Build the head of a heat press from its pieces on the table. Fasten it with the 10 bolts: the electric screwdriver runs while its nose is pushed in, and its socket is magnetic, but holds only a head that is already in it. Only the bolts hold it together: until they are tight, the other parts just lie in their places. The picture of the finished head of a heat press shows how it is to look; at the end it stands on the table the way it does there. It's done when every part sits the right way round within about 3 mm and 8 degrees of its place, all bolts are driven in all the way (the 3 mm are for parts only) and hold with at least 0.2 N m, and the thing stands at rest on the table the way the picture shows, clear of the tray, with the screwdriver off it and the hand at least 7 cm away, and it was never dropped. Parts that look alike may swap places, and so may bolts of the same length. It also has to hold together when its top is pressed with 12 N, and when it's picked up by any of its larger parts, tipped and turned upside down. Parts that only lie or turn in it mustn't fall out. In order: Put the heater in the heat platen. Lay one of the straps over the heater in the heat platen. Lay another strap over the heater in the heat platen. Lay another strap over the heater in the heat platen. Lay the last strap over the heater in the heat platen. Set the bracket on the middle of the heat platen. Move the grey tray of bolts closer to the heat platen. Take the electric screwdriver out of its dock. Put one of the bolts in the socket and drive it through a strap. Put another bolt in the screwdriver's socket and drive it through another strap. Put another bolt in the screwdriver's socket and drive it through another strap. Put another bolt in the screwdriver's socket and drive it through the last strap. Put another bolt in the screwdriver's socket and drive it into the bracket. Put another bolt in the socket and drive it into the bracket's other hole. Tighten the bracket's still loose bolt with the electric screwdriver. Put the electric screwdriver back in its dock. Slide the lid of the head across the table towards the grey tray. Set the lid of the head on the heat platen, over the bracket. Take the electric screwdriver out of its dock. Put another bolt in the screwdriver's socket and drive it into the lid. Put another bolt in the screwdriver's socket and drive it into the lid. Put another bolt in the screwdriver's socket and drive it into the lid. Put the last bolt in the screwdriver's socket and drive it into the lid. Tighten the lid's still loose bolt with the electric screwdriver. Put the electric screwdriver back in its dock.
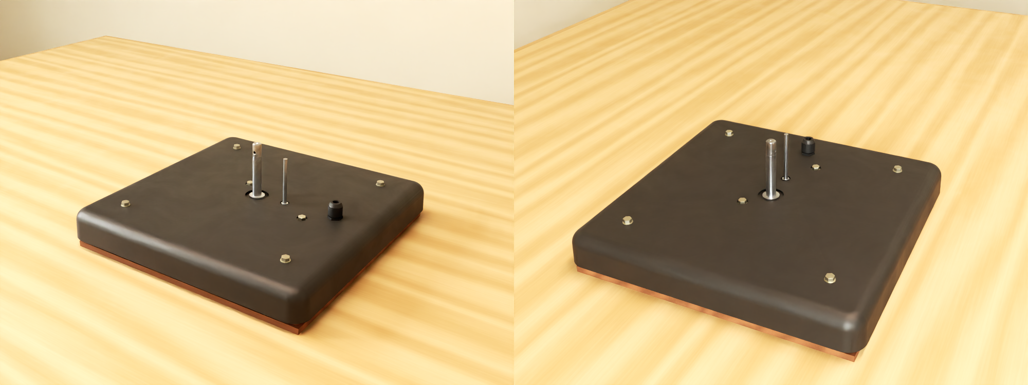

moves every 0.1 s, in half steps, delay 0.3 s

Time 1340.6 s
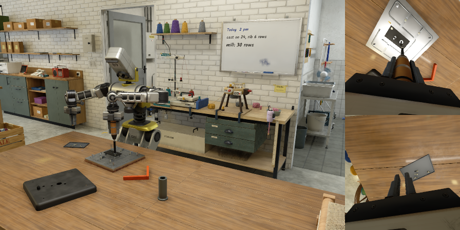C513 R323631725500600499592500461014e298596790 L414617637500600500598500479035e483568658

L528460568500502500500
L536482580
L535492579
R500500500 L528498564502502499500
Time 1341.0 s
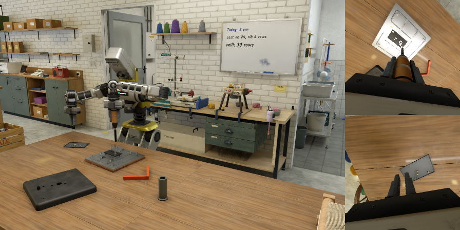C513 R323631725500600499592500461014e298596790 L416602643500600500598500479035e483562659

L520500546
L511502524
L503500507
hold
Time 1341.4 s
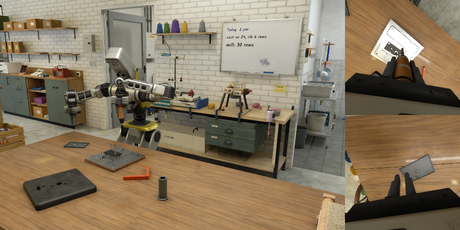C513 R323631725500600499592500461014e298596790 L423600658500600500597500477035e492562663

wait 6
R499500503 L498498501 B500500497
R498500505500502500500 L494498501500502500500 B500500491
R494500511500504500500 L487498501500504500500 B499500484
R493500519500506500500 L480498500500504500500e486490498 B498500478
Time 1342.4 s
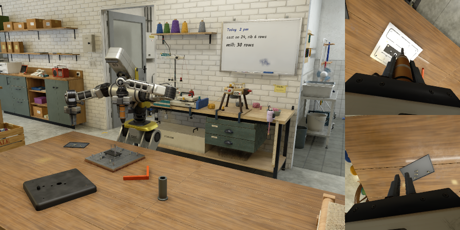C513 R323631725500600499592500461014e298596790 L424600660500600500597500477035e494562663

R492500521500506500500e499490525 L479498501498504501500 B498500471
R493500521500504500500 L479496502498506501500 B498500465
R492500520500506500500 L479498502500506500500 B498500459
R496502521502506499500 L480498505500506500500 B498500454
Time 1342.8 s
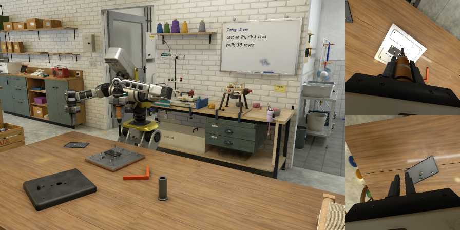C513 R321631731500600499590500456014e299596799 L418601660500600500596500472035e487561660

R496500521500504500500 L480498505500506500500 B497500448
R496500519500504500500 L480498506500504500500 B496500443
R497500520499506498500 L483498507500504500500 B496500438
R499500518500506500500 L484498505500504500500 B497501434
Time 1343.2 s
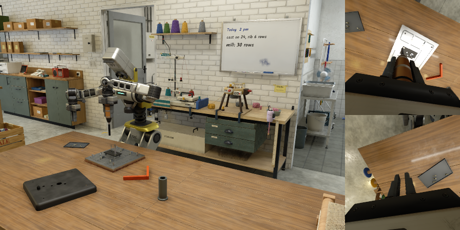C513 R317631748499600499582500443014e305593820 L401601663500600500591500458035e468560653

R500500516500504500500 L486498505500504500500 B496501430
R501500513500504500500 L487498507499504501500 B496500427
R502500515 L489496509499504501500 B496500424
R500500513500502500500 L491498508 B496500421
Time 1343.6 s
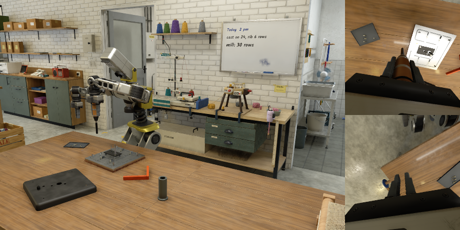C513 R316631777500600499565500424014e320591848 L376601674500600500577500437035e442559648

R501500508500502500500 L494498505502502501500 B495500419
R503500507500502500500 L497498505502502501500 B495500419
R504500505 L498498504500502500500 B495501418
L497498501 B496501418
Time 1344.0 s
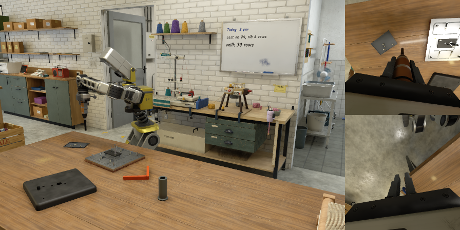C513 R322631807499600499543500410014e345590874 L354601691500600500558500419035e411559650

B496500418
R499500502 B495500419
L502498500 B495500420
R498498498 L505498497 B496501423
